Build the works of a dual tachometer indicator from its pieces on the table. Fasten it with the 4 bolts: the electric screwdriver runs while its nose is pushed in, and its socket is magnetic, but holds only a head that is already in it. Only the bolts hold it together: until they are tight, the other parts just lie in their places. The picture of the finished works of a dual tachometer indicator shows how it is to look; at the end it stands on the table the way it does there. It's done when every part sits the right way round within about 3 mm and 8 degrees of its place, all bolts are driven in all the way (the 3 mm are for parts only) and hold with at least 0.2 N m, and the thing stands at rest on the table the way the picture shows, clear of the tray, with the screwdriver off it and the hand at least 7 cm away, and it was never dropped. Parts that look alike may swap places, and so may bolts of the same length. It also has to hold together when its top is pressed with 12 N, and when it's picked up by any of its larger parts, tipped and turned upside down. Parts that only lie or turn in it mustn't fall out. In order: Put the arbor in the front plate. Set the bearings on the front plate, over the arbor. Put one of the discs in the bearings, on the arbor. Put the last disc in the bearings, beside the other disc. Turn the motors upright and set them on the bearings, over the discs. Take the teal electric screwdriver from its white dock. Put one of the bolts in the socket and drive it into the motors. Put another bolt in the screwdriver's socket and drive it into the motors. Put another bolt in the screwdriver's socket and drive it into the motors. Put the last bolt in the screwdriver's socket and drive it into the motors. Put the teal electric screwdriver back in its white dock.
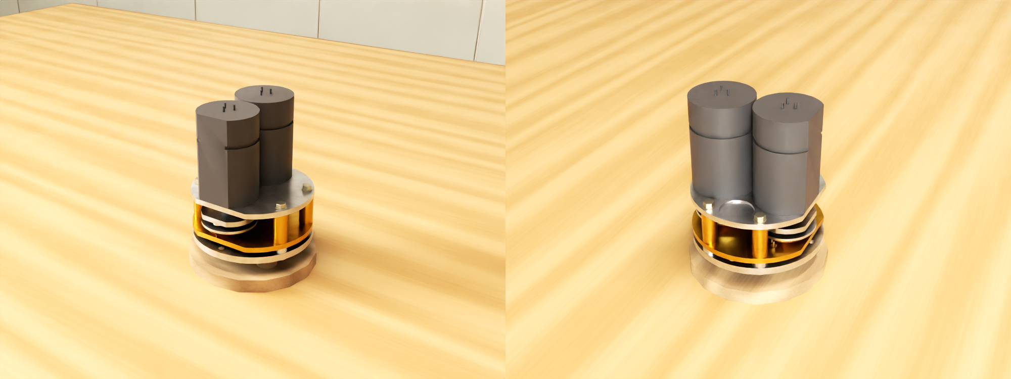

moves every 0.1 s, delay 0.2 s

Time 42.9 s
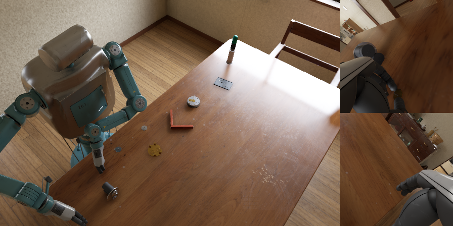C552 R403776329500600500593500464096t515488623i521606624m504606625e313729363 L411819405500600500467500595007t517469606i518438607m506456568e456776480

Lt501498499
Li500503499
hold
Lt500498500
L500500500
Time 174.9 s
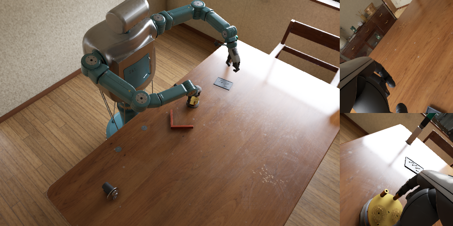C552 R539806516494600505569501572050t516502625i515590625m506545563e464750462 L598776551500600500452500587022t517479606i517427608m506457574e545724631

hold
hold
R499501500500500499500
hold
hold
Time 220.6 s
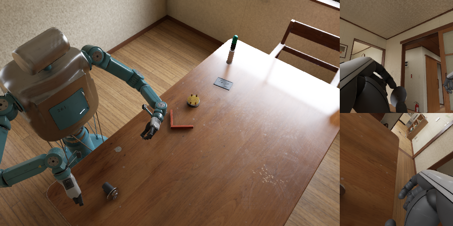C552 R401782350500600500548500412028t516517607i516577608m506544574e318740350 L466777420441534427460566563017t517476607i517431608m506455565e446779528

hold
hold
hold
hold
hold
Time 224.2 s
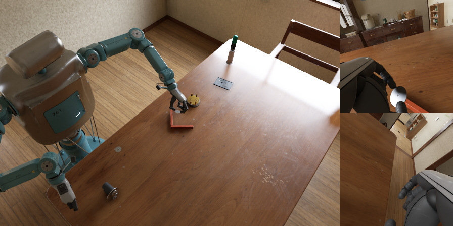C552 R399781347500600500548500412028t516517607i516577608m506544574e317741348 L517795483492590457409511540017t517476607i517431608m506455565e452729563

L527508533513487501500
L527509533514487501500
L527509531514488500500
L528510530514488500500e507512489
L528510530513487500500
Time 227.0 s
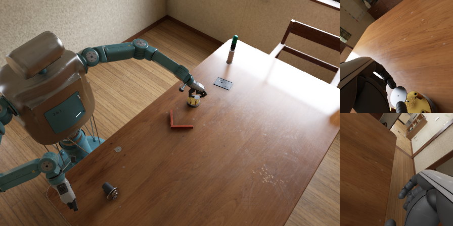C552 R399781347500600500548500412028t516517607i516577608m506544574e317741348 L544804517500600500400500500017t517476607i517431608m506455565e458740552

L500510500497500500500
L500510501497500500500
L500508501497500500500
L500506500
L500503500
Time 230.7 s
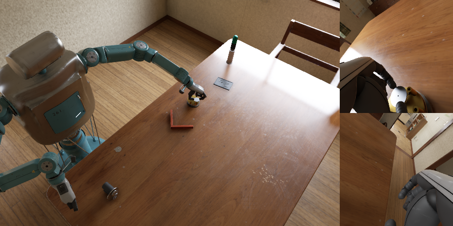C552 R399781347500600500548500412028t516517607i516577608m506544574e317741348 L544810517500600496400500496017t517476607i517431608m506455565e458743551

Lt500496499
L500501500
hold
hold
hold
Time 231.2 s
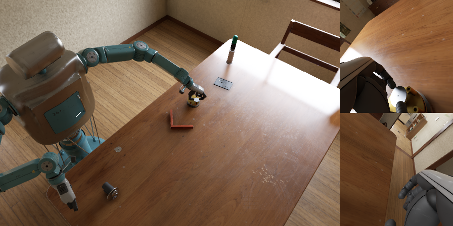C552 R399781347500600500548500412028t516517607i516577608m506544574e317741348 L544811517500600496400500496017t517476607i517431608m506455565e458743551

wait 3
Lt501491497i502510496m500500501
L500501500t501485494i503515493
Lt500493498i501507498
L500501500t499500500i499500500m500500499
Lt500501500i500499500m500500499
Lt500502500i500498500
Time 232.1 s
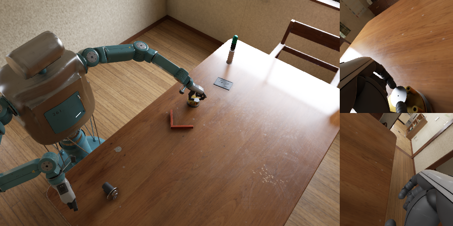C552 R399781347500600500548500412028t516517607i516577608m506544574e317741348 L544811517500600496400500496017t517476607i517431608m506455565e458743551

Lt500503500i500497500
Lt499506500i499494500m500501503
Lt499504500m500500506
Li499496499m500500506
Lm500500506
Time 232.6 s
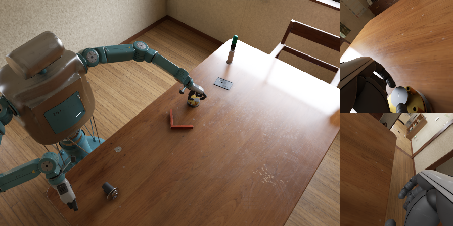C552 R399781347500600500548500412028t516517607i516577608m506544574e317741348 L544811517500600496400500496025t516481607i516426608m506456567e458743551

hold
L500498500m500500503
L500494500
L500489501m500500501
L500485503
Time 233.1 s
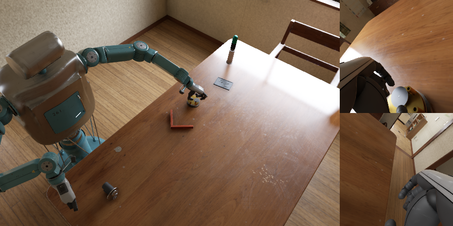C552 R399781347500600500548500412028t516517607i516577608m506544574e317741348 L544810517500600496400500496026t516481607i516424607m506456574e458743551

L500483505
L500482506
L500485505
L500490505
L500496503
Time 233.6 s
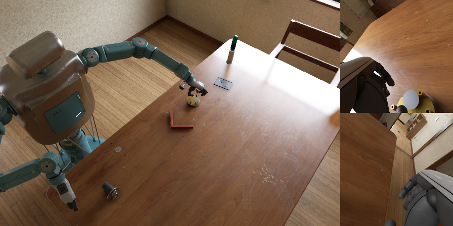C552 R399781347500600500548500412028t516517607i516577608m506544574e317741348 L544802519500600495400500496026t516482607i516424607m506456574e457739554

hold
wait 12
L500499500
hold
hold
hold
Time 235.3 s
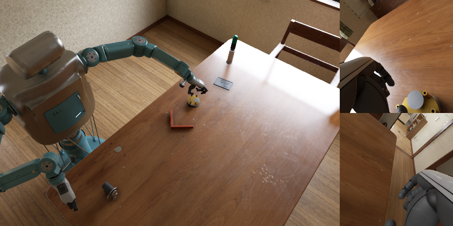C552 R399781347500600500548500412028t516517607i516577608m506544574e317741348 L544801520500600496400500496026t516482607i516424607m506456574e457737555

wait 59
B500502500
B500511500
B500525500
B500540500
B500551500
B499557500
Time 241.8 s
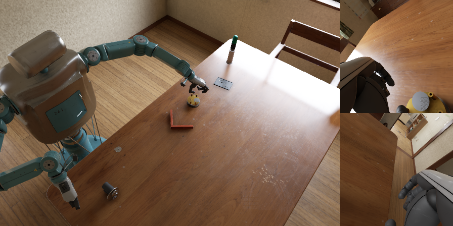C552 R403782352501600500548500412028t516517607i516577608m506544574e323741355 L549800525500600496400500496026t516482607i516424607m506456574e463737562

B499559500
B500556500
B500549499
L500500499 B500539499
B500526500
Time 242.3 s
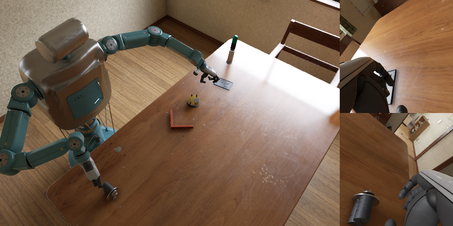C552 R424781376500600500548500412028t516517607i516577608m506544574e343741378 L569801549500600495400499496026t516482607i516424607m506456574e483737585

B500511500
hold
hold
hold
hold
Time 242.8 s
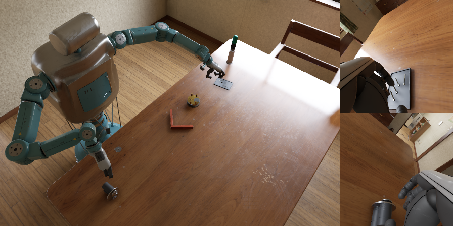C552 R429781383500600500548500412028t516517607i516577608m506544574e347741383 L575800555500600495400500497026t516482607i516424607m506456574e488737590

hold
hold
hold
hold
hold
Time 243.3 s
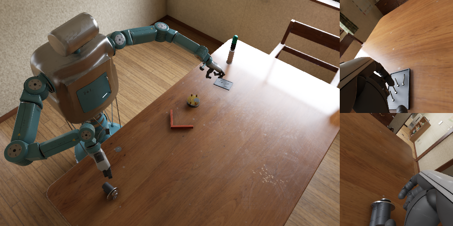C552 R429781383500600500548500412028t516517607i516577608m506544574e347741383 L575801555500600496400500497026t516482607i516424607m506456574e488737590

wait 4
R500500501 L499500499t500502500i500498500
R500503504500499500500 L497498496498501501500
R500506509500498500500 L493497492495502502500i500499500
R500511517500496500500 L487494485491503504500
R499514525500495500500 L482491478488504505500
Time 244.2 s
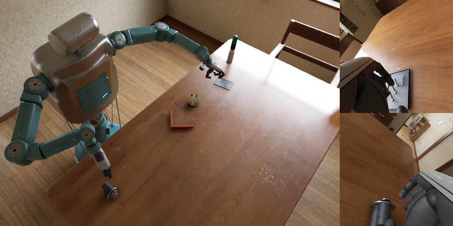C552 R429782384500600500548500413028t516517607i516577608m506544574e347741383 L574800554499600494400499497029t516483607i516423607m506456574e487737591

R500519532500493500500 L476488470484506506500
R500523536500492500500 L472488465481507508500
R500525537500492500500 L471487465480507509500
R499525538500492500500 L471488466480507509500
R499524538500492500500 L471490466479508508500
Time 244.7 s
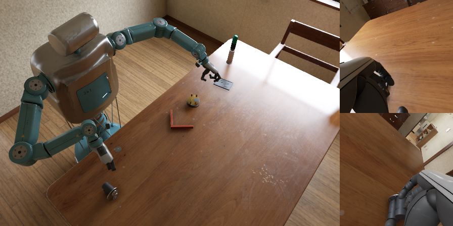C552 R429791399500600500558500418028t516517607i516577608m506544574e349748385 L562795539487594469401489508029t516484607i516423607m506456574e485731596

R500524539501492500500e511516507 L472492464479508508500
R501524538501491500500 L472492463479508509500
R502523537500492500500 L472492461480508509500
R501521535500493500500 L472492461480507508500
R500518530500494500500 L472492461479507508500
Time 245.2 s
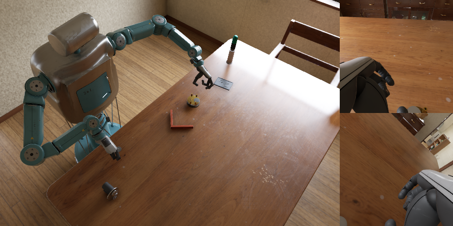C552 R429804418500600500569500428028t516517607i516577608m506544574e355758390 L547789520468574441406481527029t516484607i516423607m506456574e484731597

R500513521500495500500 L472493462479507509500
R500509514500497500500 L471493463480508509500
L471492462480508508500
R499501502 L472492462480508508500
L472492461480507509500e492547482
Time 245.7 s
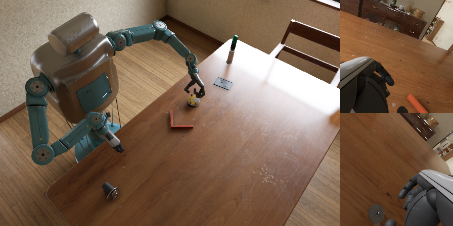C552 R429811431500600500575500434028t516517607i516577608m506544574e359763394 L531784499450544425414481547029t516484607i516423607m506456574e484743593

L472492463480507509500e487553477
L474493467482506508500
L478493472485505506500
L483495479489504504500
L489497486492503503500e493518486
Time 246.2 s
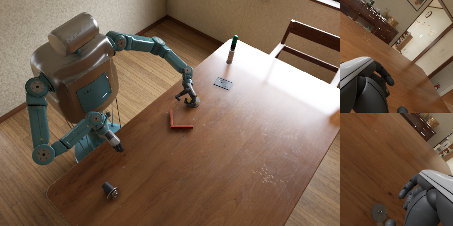C552 R429811431500600500575500434028t516517607i516577608m506544574e359763394 L517779480437510423423488562029t516484607i516423607m506456574e479765583

L495498493
hold
hold
hold
hold
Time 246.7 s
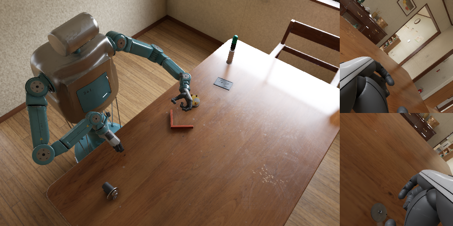C552 R429811431500600500575500434028t516517607i516577608m506544574e359763394 L513777475434500425425491566029t516484607i516423607m506456574e477769579

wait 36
B500502500
B500511500
B500526500
B500541500
R502500502 B500551500
B500557500
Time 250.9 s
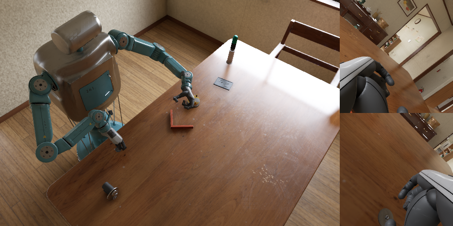C552 R435811438500600500575500434028t516517607i516577608m506544574e365763401 L519777482434501425425491566029t516484607i516423607m506456574e484769586

B500558500
B500555500
B500547500
B500535500
B500520500
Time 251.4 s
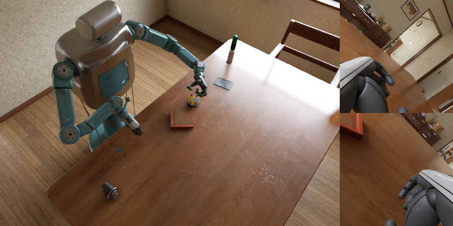C552 R455811461500600500575500434028t516517607i516577608m506544574e385763424 L539777505434500425425491566029t516484607i516423607m506456574e503769609

hold
hold
hold
hold
hold
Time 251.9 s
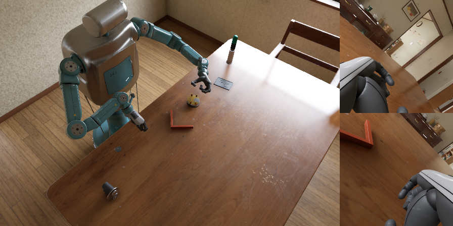C552 R458811464500600500575500434028t516517607i516577608m506544574e388763428 L542777508434501425425491566029t516484607i516423607m506456574e507769613

hold
hold
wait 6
R499500498500501500500
R496501496500503500500
R492502492500506500500
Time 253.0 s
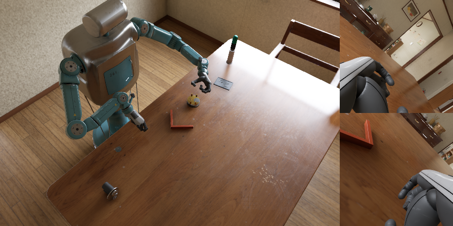C552 R458811464500600500575500434028t516517607i516577608m506544574e388763428 L542777509434500425425491566029t516484607i516423607m506456574e507769613

R488502488500509500500
R485502484500512500500
R483503481500515500500
R482504480500516500500
R481504479500516500500e485497498
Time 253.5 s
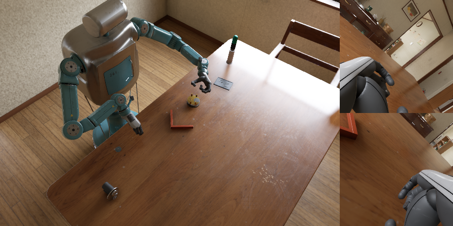C552 R452812457500600500562500421028t516517607i516577608m506544574e382764427 L542777509434500425425491566029t516484607i516423607m506456574e507769613

R480504479500516500500
R481504479500516500500
R482505479500516501500
R482506479499516501500
R483505479499515500500
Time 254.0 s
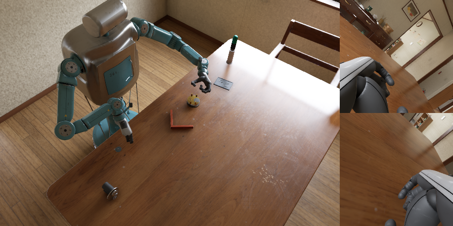C552 R442815446500600500537500407028t516517607i516577608m506544574e373763426 L542777509434500425425491566029t516484607i516423607m506456574e507769613

R483504479500515500500
R483503480500515500500e489494497
R484504481500515500500
R487505484500512500500
R490507489500509500500
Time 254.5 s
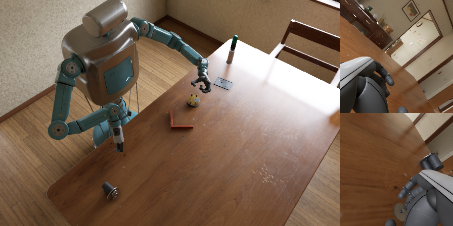C552 R434817436500600500510500401028t516517607i516577608m506544574e367761426 L542777509434500425425491566029t516484607i516423607m506456574e507769613

R494508493
R497507497500502500500
R499505499
R500503500
R500502500
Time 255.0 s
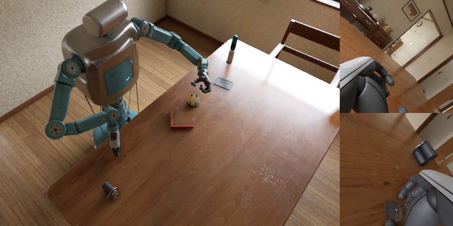C552 R430820432500600500501500400028t516517607i516577608m506544574e365761426 L542777509434500425425491566029t516484607i516423607m506456574e507769613

hold
Ri500501500
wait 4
Ri500501501
hold
hold
hold
Rt501499500
hold
hold
hold
Ri499502501
Rt500501500i500500501
hold
Rt500503500i500497500m500500499
Rt500505499i501495499m500500497
R500501501
Rt500504499i500496499m500500497
Rm500500497
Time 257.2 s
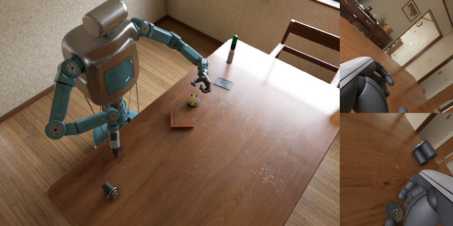C552 R430821432501600500501500400025t516519606i516574607m506544573e364761426 L542777509434500425425491566029t516484607i516423607m506456574e507769613

Rt500502500i500498500m500500497
Rt500503500i500497500m500500497
Rm500500497
Rt501503500i501497500m500500497
R500501500m500500497
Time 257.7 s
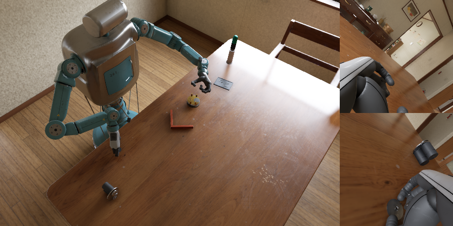C552 R430821432500600500502500400018t516524606i517570606m506544567e365761426 L542777509434500425425491566029t516484607i516423607m506456574e507769613

Rt501504499i501496499m500500497
Ri500496499m500501498
hold
Rm500501499
hold
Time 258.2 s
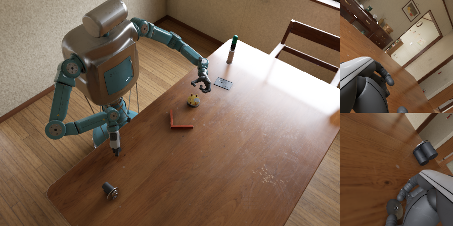C552 R430821432500600500502500400018t517524606i517570607m506544563e364761426 L542777509434500425425491566029t516484607i516423607m506456574e507769613

hold
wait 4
Re484536531
hold
hold
R498499499 L500500499501500501500
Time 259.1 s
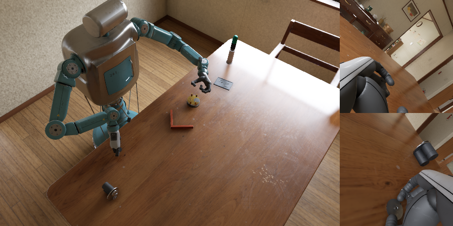C552 R431821433501600501502501400018t517524606i517569607m506545563e361769433 L542777509434500425425491566029t516484607i516423607m506456574e507769613

R500496499 L499500498502500502500
R501492500 L498498498503500504500
R502487501i501496499 L497498498505500505500
R506484503500498497500 L497498496506500507500
R510484506501496495500 L496498495507500508500
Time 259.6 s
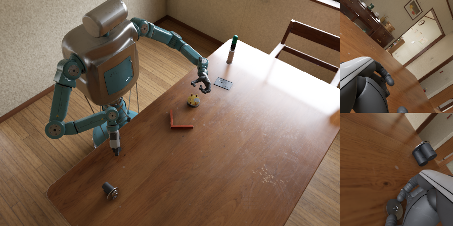C552 R431818432500600500502500400018t517524606i517569607m506545563e361769433 L542777508434500425426486565029t516484607i516423607m506456574e508767614

R516485510502494491500t500505499 L496497495508500508500
R523487514502493488500 L496497495508500509500
R527488516502491486500 L496496495508500509500
R528488517503490485500e501500500 L495497495508500509500
R528486518503490484500 L495497495508500508500
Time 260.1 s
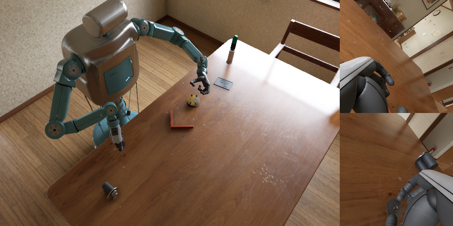C552 R439811437514599503511502401018t517525607i517569607m506545563e362770433 L540776505434500425429466562029t516484607i516423607m506456574e513760615

R529486518503490483500 L495498495508500508500
R530487518503490483500 L496499495508500508500
R529488517503490484500 L496500495508500509500
R529489516503490484500e501501501 L496500495508500509500
R528489517503490483500 L495499495507500509500
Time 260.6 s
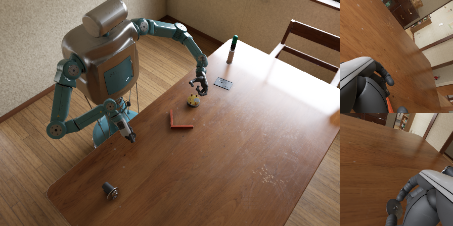C552 R455803447540591513529501404018t517525607i517569607m506545563e363771435 L537775503434501425436448556029t516484607i516423607m506456574e517753615

R528489517503489483500 L495499495507500508500
R529489517503489484500 L495500496508500508500
R530490516503490484500 L496500495508500508500
R530491516503490483500e507508505 L496500495508500509500
R530491516503490483500 L496500495508500509500
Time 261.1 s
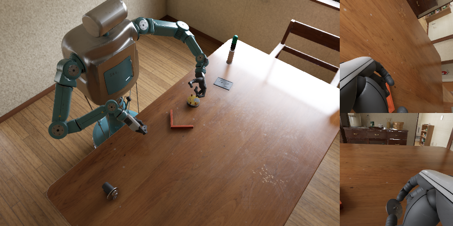C552 R471797457560575527546495411018t517525607i517569607m506545563e364774436 L535774500434501425445431548029t516484607i516423607m506456574e520749613

R531490517502490484500 L496500494508500509500
R530489518503490484500 L496500494508500508500
R530489518503490484500 L496501494508501508500
R530489517503490483500e517511512 L495501495508500509500
R531490517503490483500 L495502495508500509500
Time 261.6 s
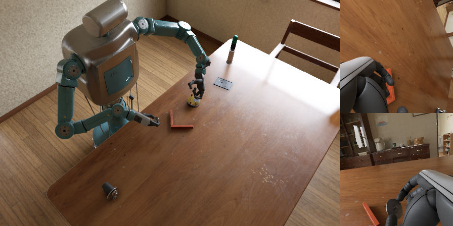C552 R487791466573554543558484421018t517525607i517569607m506545563e371779441 L533775498434501425457417537029t516484607i516423607m506456574e522748608

R531490517503490484500 L496502495507500508500
R531491516503490484500 L495503495507500508500
R531490516503490484500 L495502496508500509500
R531490517503490484500 L495502496508500509500e505496490
R532490517503490484500 L496502495508500509500
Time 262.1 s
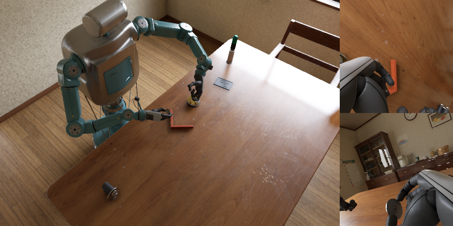C552 R504784476576529559565469431018t517525607i517569607m506545563e383786450 L530776495434501425471407525029t516484607i516423607m506456574e524747603

R532491517503490484500 L497502495507500508500
R529491515502491485500 L497502496507501507500
R525491513502493487500i500495498 L496502497506501507500
R518493510501495491500 L497501497505500505500
R511496507501497495500 L498501497503500503500
